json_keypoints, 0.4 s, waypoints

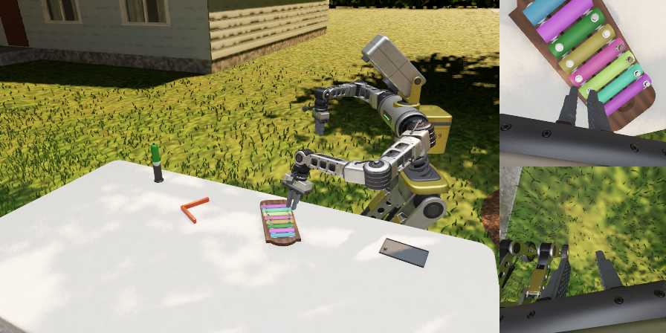R 348 -330 153, 0 0 -100, 31 -95 0, 40. L 521 265 61, 21 9 -97, 72 -69 9, 16. Base. Camera 605 1526 835, 6 -90 -43, -100 -6 -2
{"right": {"points": [347.9, -330.1, 273.2, 339.3, -301.3, 153.2, 357.6, -358.5, 153.2]}, "left": {"points": [496.2, 254.1, 178.1, 534.2, 252.7, 62.9, 508.5, 277.6, 59.7]}, "base": [0.0, 0.0, 0.000]}

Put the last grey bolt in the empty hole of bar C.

{"right": {"points": [347.8, -330.0, 273.3, 339.3, -301.4, 153.2, 357.6, -358.5, 153.3]}, "left": {"points": [398.3, 371.1, 169.7, 408.0, 334.3, 54.5, 380.8, 357.3, 50.4]}, "base": [0.0, -0.1, 0.000]}
